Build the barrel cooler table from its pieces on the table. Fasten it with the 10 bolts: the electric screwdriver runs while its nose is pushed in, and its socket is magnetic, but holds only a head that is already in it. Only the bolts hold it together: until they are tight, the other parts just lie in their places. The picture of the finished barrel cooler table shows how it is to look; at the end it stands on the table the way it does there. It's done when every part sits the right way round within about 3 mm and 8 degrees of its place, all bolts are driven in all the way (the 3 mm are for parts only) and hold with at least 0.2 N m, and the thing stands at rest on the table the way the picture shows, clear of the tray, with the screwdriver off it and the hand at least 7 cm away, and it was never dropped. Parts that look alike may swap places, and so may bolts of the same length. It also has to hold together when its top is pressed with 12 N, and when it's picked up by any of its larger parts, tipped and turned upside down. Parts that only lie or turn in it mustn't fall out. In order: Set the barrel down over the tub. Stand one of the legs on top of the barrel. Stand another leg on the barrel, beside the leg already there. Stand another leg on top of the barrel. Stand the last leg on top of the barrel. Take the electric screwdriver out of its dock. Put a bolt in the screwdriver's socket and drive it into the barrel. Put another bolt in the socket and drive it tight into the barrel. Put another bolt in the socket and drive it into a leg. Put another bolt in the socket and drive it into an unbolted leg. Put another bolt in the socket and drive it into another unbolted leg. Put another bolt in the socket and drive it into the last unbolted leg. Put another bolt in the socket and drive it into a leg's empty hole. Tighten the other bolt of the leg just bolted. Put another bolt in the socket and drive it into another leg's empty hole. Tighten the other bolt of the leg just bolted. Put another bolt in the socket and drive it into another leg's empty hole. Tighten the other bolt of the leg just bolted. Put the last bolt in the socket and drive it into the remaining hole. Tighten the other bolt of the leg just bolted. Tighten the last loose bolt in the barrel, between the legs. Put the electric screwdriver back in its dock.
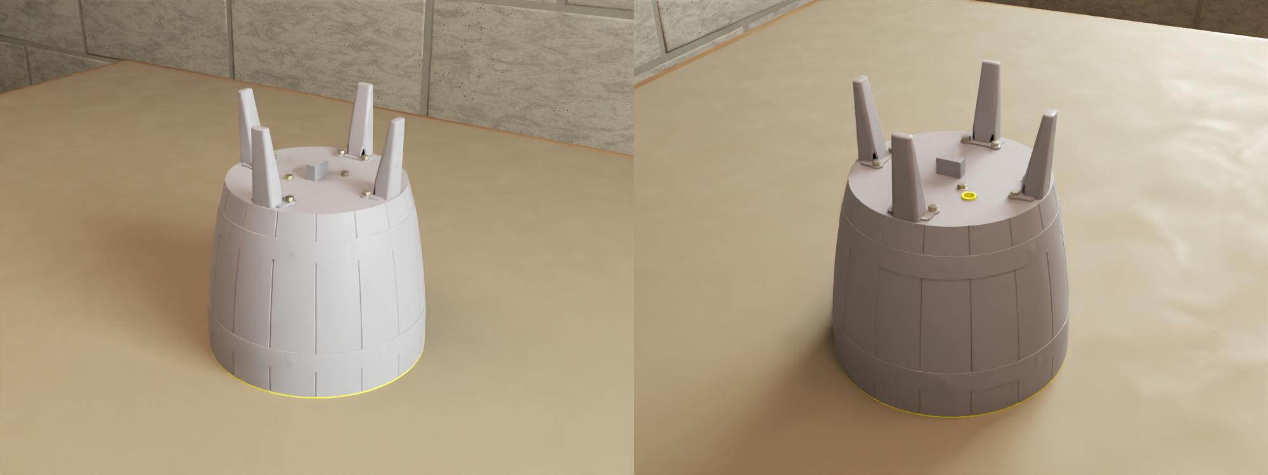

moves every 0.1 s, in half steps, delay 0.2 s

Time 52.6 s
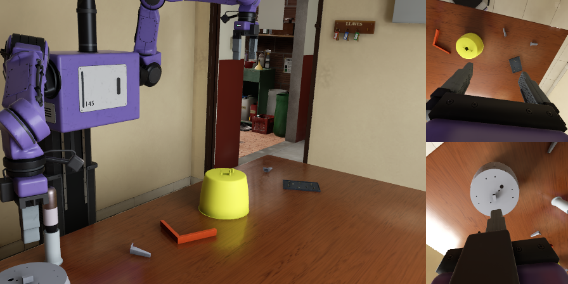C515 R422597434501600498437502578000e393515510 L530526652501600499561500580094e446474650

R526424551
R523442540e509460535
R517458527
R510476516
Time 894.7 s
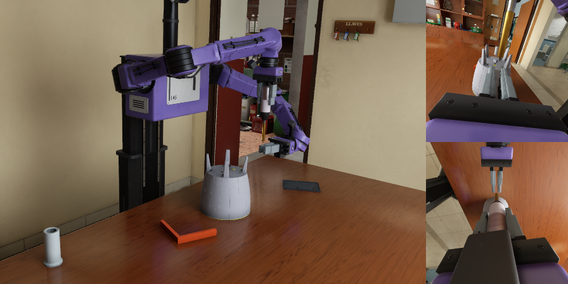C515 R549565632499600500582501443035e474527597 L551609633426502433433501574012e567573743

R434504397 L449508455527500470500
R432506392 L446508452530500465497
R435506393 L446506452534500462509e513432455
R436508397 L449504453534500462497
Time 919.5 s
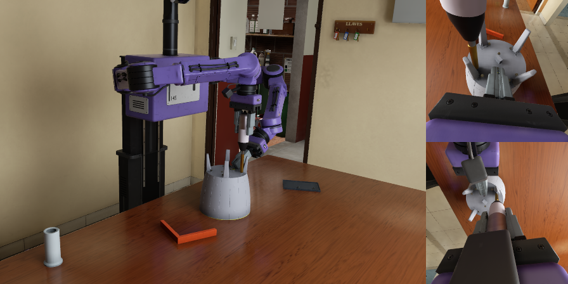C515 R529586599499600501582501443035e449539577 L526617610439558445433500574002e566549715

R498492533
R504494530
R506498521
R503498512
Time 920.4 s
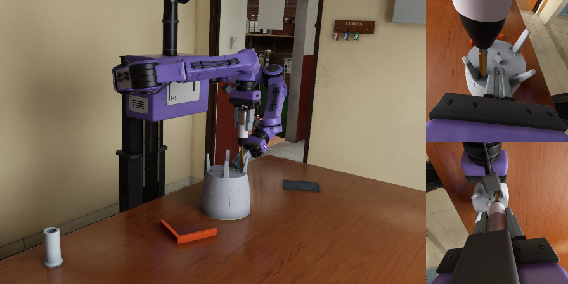C515 R529584605499600501582501443035e451538578 L526617610440558445433500574002e566549715

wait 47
R502500499
R503500497498500501500
R503502497
hold
R502502499
R500502500
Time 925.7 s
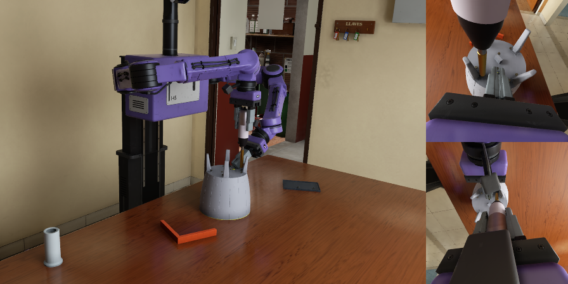C515 R529584605499600500582501443035e451538578 L526617610440558445433500574002e566549715

R502502499
hold
hold
R500500500
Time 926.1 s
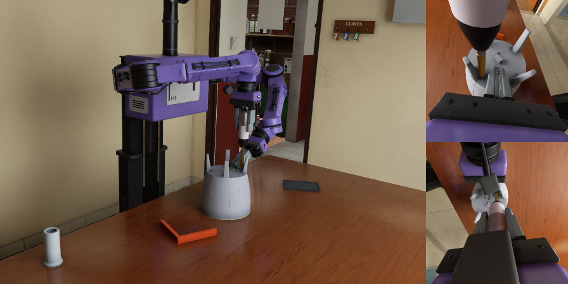C515 R530585605499600500582501443035e451538578 L526617610440558445433500574002e566549715

hold
hold
hold
hold
hold
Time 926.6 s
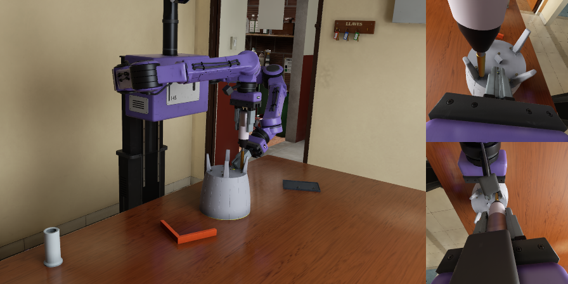C515 R530585605499600500582501443035e451538578 L526617610440558445433500574002e566549715

R500500500
R500502500
hold
R500502500
R500502500
R502502499
R502502499
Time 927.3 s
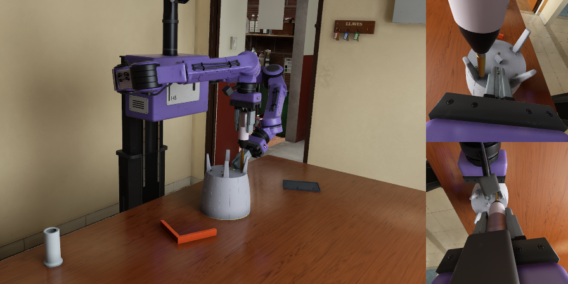C515 R530586605499600500582501443035e451539578 L526617610440558445433500574002e566549715

hold
hold
R500504500
hold
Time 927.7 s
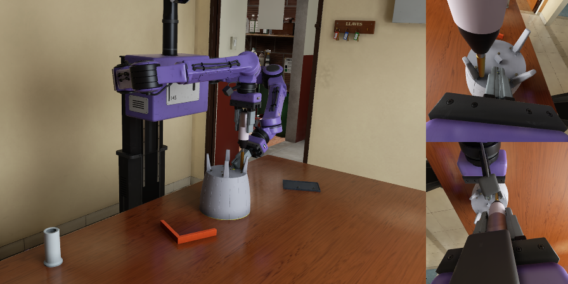C515 R530586605499600500582501443035e451539578 L526617610440558445433500574002e566549715

hold
hold
hold
hold
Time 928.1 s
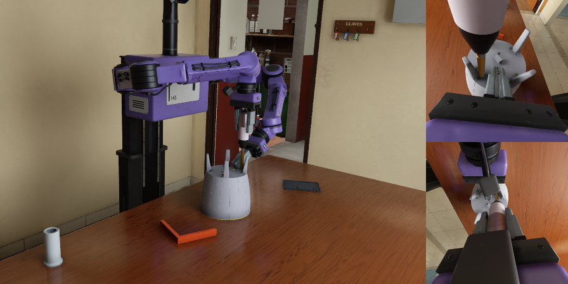C515 R530586605499600500582501443035e451539578 L526617610440558445433500574002e566549715

hold
hold
hold
hold
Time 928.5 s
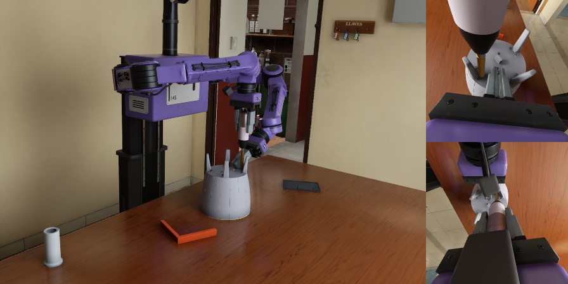C515 R530586605499600500582501443035e451539578 L526617610440558445433500574002e566549715

hold
hold
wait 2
R502504499
R502506499
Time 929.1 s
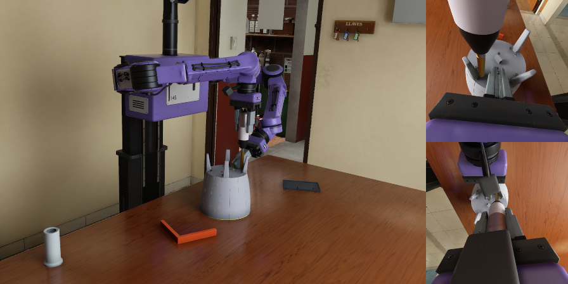C515 R530586605499600500582501443035e451539578 L526617610440558445433500574002e566549715

R502508499
R500510500
R500510500
R500510500
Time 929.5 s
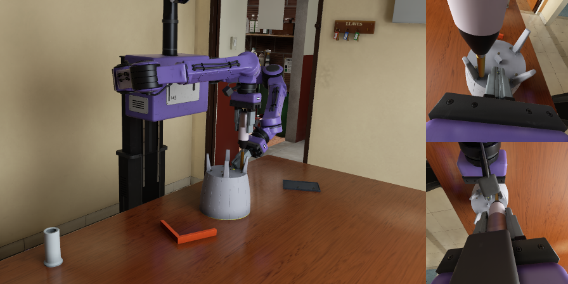C515 R530586605499600500582501443035e451539578 L526617610440558445433500574002e566549715

hold
hold
hold
R502506499
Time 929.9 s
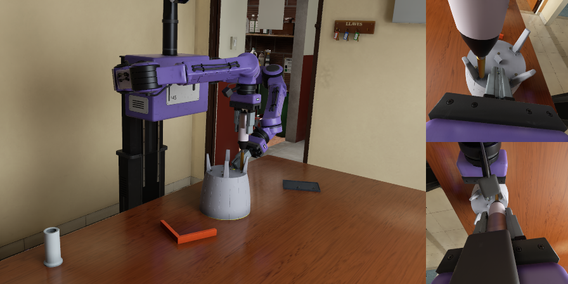C515 R530587605499600500582501443035e451539578 L525617610440558445433500574002e566549715

hold
hold
R500506500
hold
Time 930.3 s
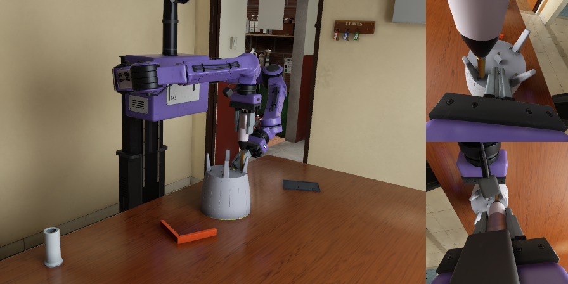C515 R530587606499600499582501443035e452539578 L525617610440558445433500574002e566549715

hold
hold
R501506498
hold
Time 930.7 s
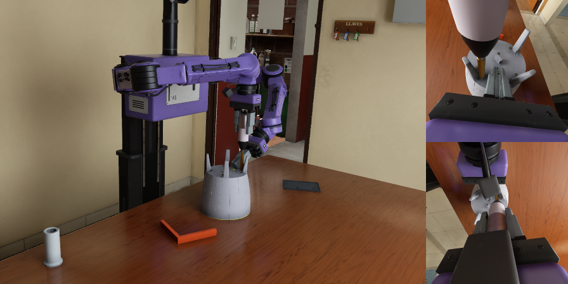C515 R530587606499600499582501443035e451539578 L525617610440558445433500574002e566549715

hold
R500506500
hold
R502508499
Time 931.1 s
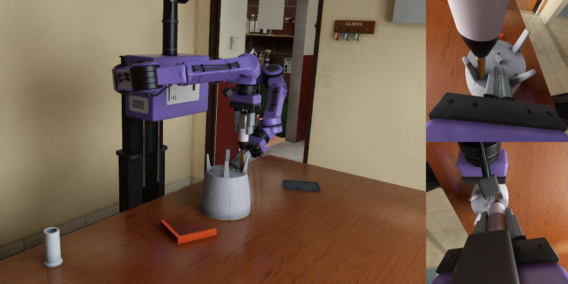C515 R530587605499600500582501443035e451539578 L525617610440558445433500574002e566549715

hold
hold
hold
hold
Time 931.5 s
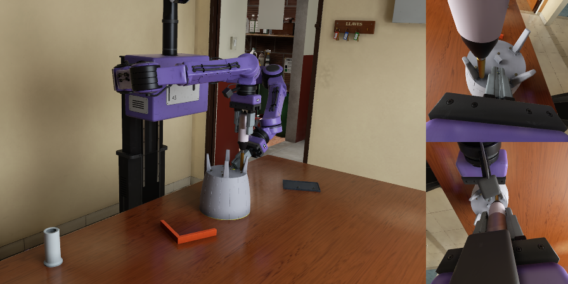C515 R530588605499600500582501443035e451539578 L525617610440558445433500574002e566549715

hold
hold
hold
hold
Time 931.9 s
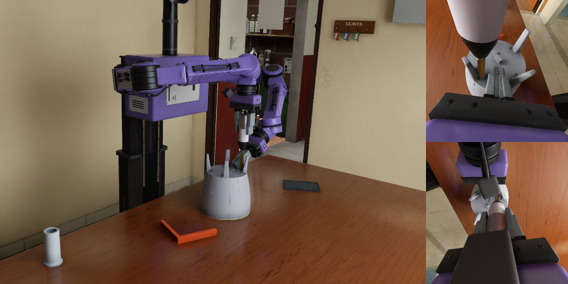C515 R530588605499600500582501443035e452539578 L525617610440558445433500574002e566549715

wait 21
R499504498
R499500498
R499498498
R499496498
R499494498
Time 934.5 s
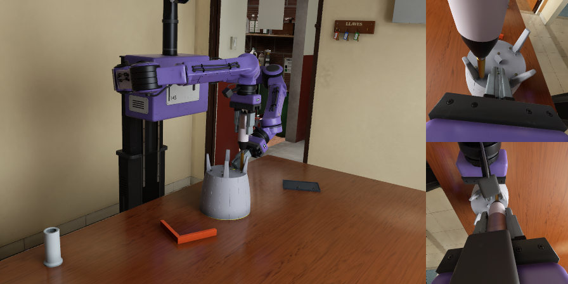C515 R530587605499600500582501443035e451539578 L525617610440558445433500574002e566549715

R499492498
R500486500
R500484500
R500484500
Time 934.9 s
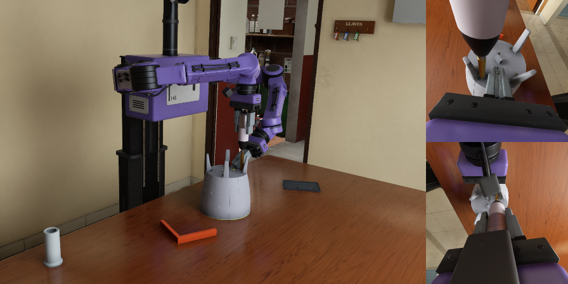C515 R530587605499600500582501443035e451539578 L526617610440558445433500574002e566549715

hold
hold
hold
hold
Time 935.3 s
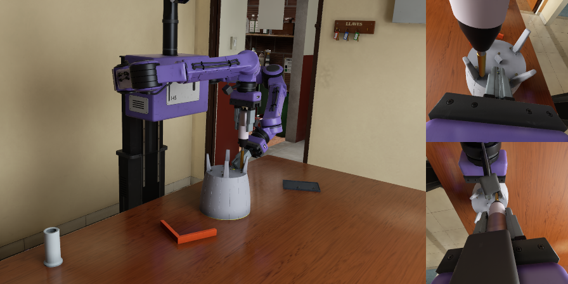C515 R530585605499600500582501443035e451538578 L526617610440558445433500574002e566549715

hold
hold
hold
hold
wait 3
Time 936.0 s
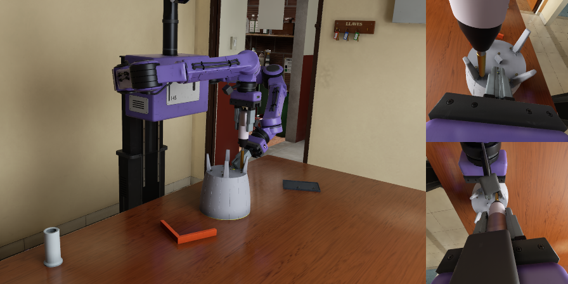C515 R530585605499600500582501443035e451538578 L526617610440558445433500574002e566549715

hold
hold
hold
hold
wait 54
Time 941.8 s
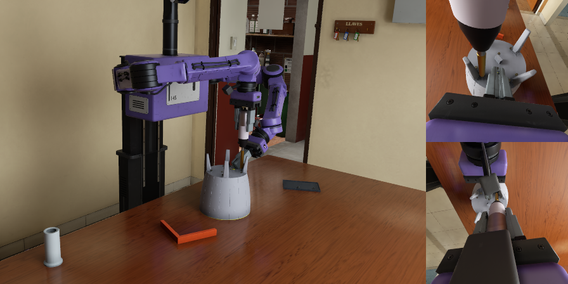C515 R530585605499600500582501443035e451538578 L526617610440558445433500574002e566549715

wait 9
R501482502 L506494507
R497460503 L515476517
R498428509 L535456532e513474542
R500402516 L557442553
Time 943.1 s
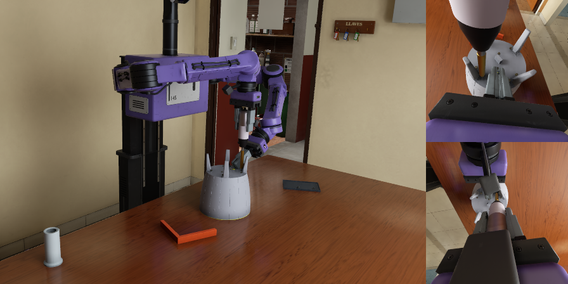C515 R529585605499600500582501443035e451538578 L526617610440558445433500574002e566549715

R516402539 L570448564501494504500
R539422564 L574464563501484510500
R561452585 L565484551502472516500
R574472594 L555502535502464522509
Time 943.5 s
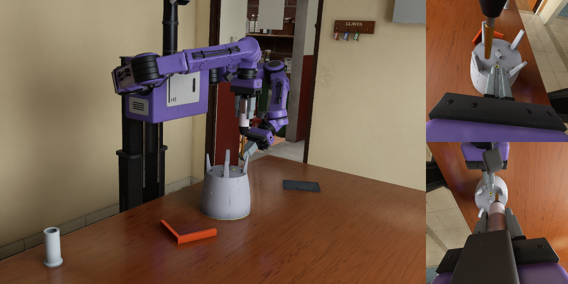C515 R530572607499600500582501443035e452532580 L533610617440558445432500573002e569545724

R577482596 L541512524502460524500
R574484592 L536516518502458524500
R563484583 L533514516504456524500
R551486567501500498500 L533514516504456524500
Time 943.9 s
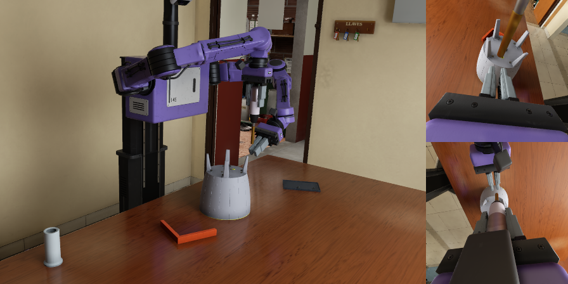C515 R540566621498600500582502443035e465527589 L543608624445553435421491561011e571545735

R535490549 L534516518506454523500
R522496527 L534516518506454521500
R512500513 L534518518507454521500
L534520520509454520500
